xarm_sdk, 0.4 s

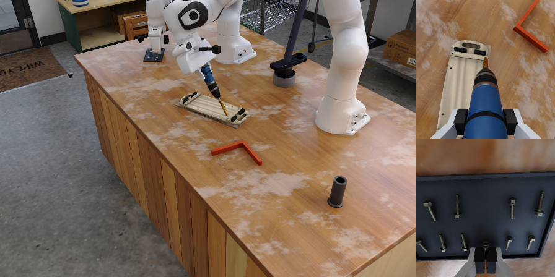R 329 -597 21, -1 1 -100, -59 -81 0, 2. L 442 27 192, -20 51 -84, 87 48 8, 37. Camera 1173 1180 917, -43 -67 -60, -84 55 -2
right.set_servo_cartesian([328.7, -597.1, 21.1, -180.0, 1.0, -36.1])
right.set_gripper_position(20)
left.set_servo_cartesian([442.0, 26.6, 191.5, 174.4, -32.8, 121.9])
left.set_gripper_position(391)

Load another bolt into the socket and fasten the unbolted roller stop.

right.set_servo_cartesian([339.9, -588.9, 48.1, -180.2, 0.4, -46.7])
right.set_gripper_position(0)
left.set_servo_cartesian([453.6, -11.8, 233.1, 175.1, -27.4, 131.9])
left.set_gripper_position(0)
